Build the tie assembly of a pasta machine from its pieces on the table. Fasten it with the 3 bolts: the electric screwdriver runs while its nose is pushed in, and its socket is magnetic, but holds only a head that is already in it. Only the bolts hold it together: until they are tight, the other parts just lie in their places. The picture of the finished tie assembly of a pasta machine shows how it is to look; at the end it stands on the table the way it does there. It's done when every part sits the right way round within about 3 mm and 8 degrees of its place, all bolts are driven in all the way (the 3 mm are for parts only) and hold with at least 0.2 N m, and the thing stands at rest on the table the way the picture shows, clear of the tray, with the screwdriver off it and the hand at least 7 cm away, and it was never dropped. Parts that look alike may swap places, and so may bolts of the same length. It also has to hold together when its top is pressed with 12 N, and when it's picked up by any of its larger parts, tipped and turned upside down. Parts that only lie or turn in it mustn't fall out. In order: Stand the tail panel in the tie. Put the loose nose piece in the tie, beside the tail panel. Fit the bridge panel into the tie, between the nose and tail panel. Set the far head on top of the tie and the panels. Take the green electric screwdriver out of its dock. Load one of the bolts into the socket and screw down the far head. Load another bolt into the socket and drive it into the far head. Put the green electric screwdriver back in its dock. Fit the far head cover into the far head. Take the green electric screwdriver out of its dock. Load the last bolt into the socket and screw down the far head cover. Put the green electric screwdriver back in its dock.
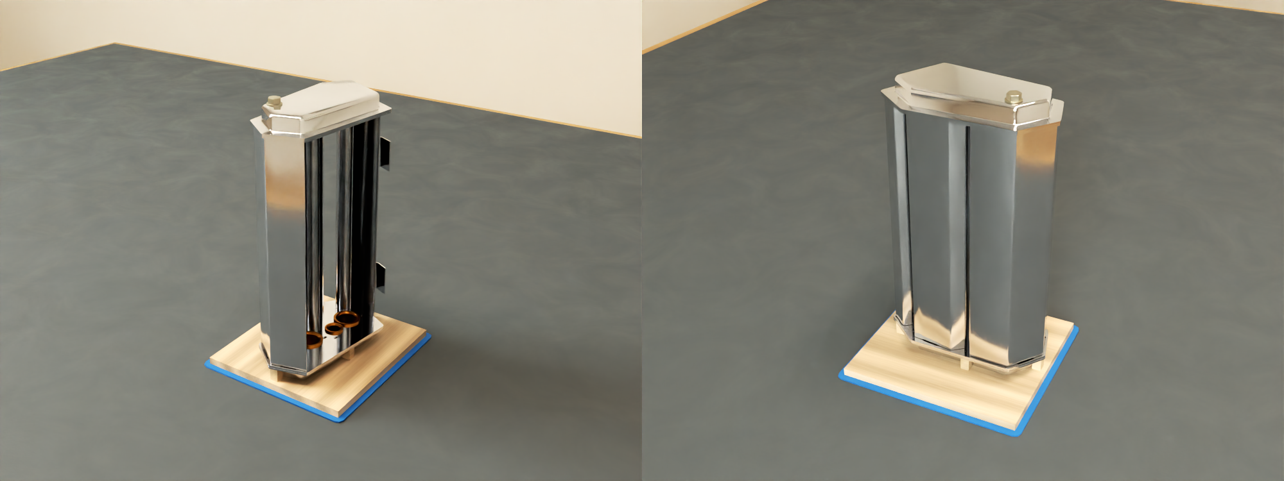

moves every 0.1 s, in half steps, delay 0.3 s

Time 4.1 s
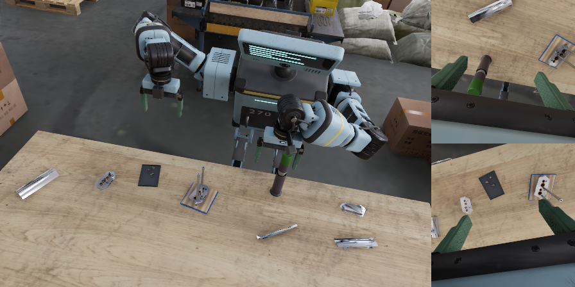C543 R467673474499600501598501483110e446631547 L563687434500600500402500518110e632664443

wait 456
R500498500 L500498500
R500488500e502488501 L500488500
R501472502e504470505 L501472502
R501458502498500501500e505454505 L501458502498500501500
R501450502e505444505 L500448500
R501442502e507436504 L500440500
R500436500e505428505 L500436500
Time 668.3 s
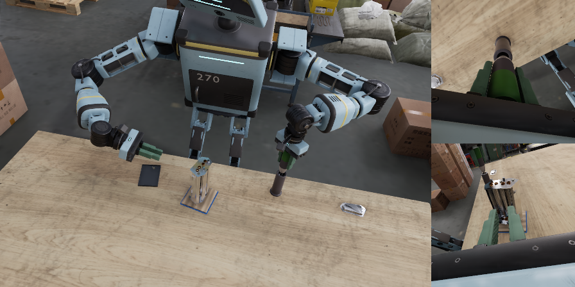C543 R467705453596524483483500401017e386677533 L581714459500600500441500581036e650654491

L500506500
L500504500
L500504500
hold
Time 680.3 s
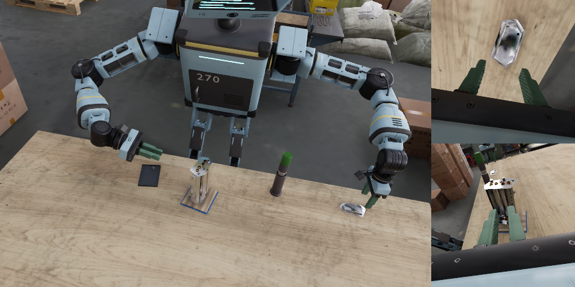C543 R467705453596524483483500401017e386677533 L661736440500600500514500599056e661652512

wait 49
L500504500
L500518502
L500534502
L500544502
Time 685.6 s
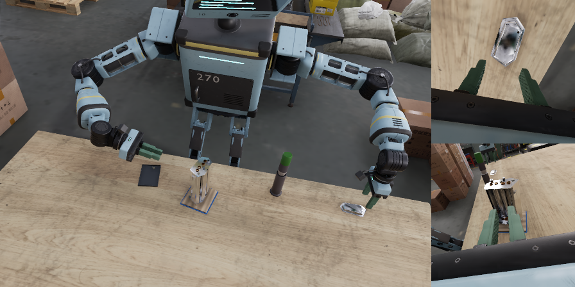C543 R467705453596524483483500401017e386677533 L662736440500600500515500599056e661653512

L502548502498500500500
L502540502
L500530502
L498520500
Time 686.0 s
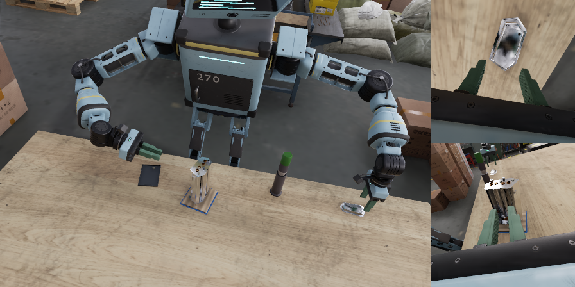C543 R467705453596524483483500401017e386677533 L662741440500600500515500599056e660654510

L500514500
L502508498
L500506498
L500506500
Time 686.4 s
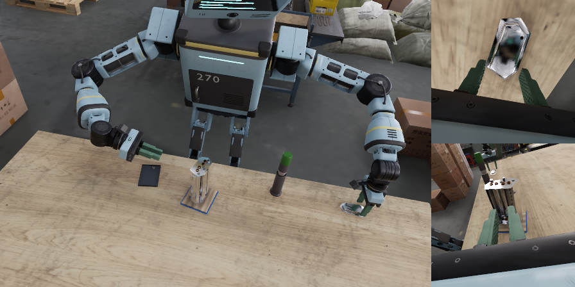C543 R467705453596524483483500401017e386677533 L662750441500600500515500599056e660657508

L500506500
L500506500
hold
hold
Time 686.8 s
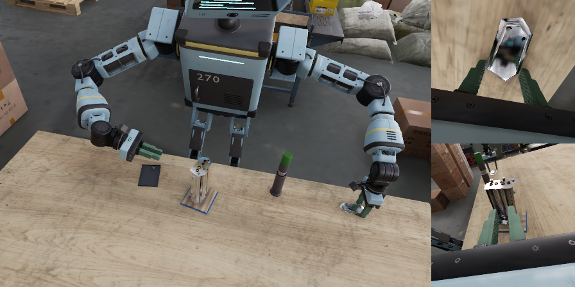C543 R467705453596524483483500401017e386677533 L662752441500600499515501599056e659657508

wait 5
L500500500500500500491
hold
hold
L500500500500500500491
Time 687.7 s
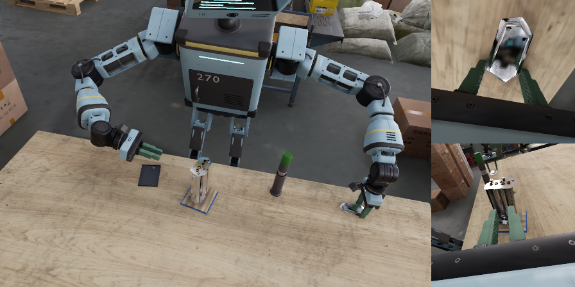C543 R467705453596524483483500401017e386677533 L662753441500600499515501599056e659658507

hold
hold
hold
L500500500500500500491
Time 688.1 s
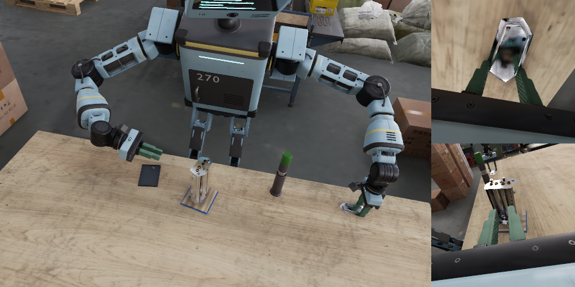C543 R467705453596524483483500401017e386677533 L662753441500600499515501599044e659658507

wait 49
L500492500
L500482500
L498472498
L495466495
L487458492502504500500
L479452489502508500500
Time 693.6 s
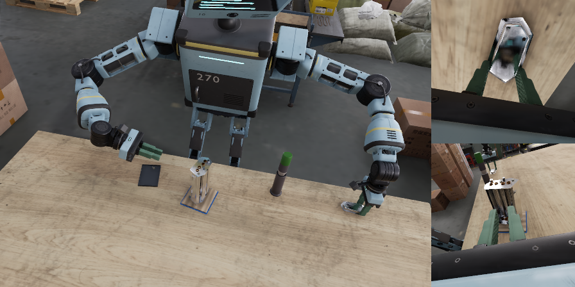C543 R467705453596524483483500401017e386677533 L662750441500600500515500599043e659657508

L467438477500512500500
L456428469500514500500
L449422466500518500500
L447422466500518500500
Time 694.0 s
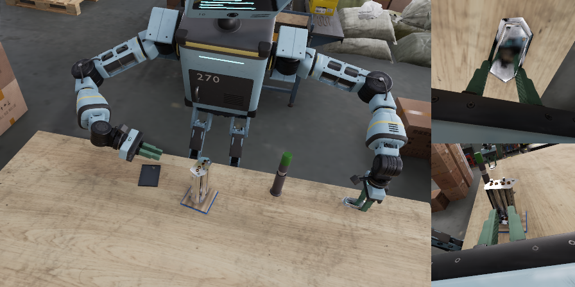C543 R467705453596524483483500401017e386677533 L659742439500600500518500598043e660655509

L445424465500518500500
L445426465500520500500
L436434468500524500500e483490463
L425442472500526500500
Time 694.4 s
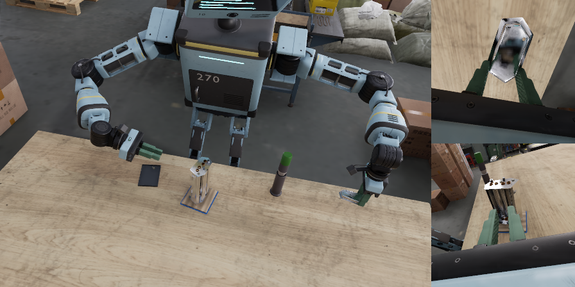C543 R467705453596524483483500401017e386677533 L647723431500600499532500595043e659653507

L419448473500528500500
L415454475502530500500
L413460476502530500500
L408466480500532500500
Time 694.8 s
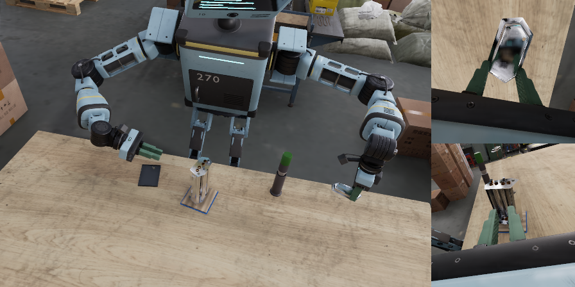C543 R467705453596524483483500401017e386677533 L632708424501600499549501587043e656651499

L405472483500532500500
L403478487500534502500e461494453
L403484489500534502500
L402488493500534500500
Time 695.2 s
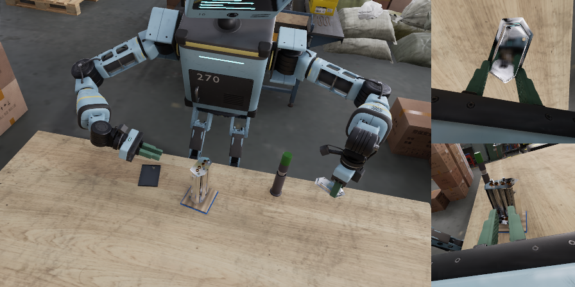C543 R467705453596524484483500401017e386677533 L612700419501600500568500573043e649651489

L401496497500534500500
L401498497500536502500
L401502501500536502500e448498458
L400506505500534500500
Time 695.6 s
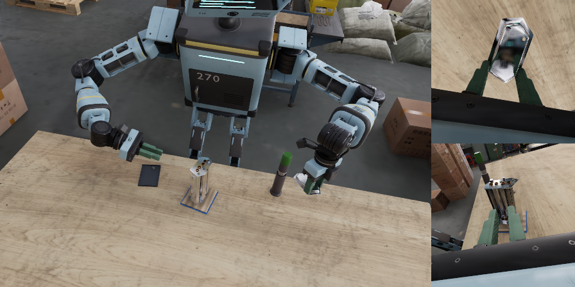C543 R467705453596524484483500401017e386677533 L590697417500600500585500553043e640651478

L400508507500534500500
L401508511500534500500
L403510515500534502500
L402508519500534502500e438500470
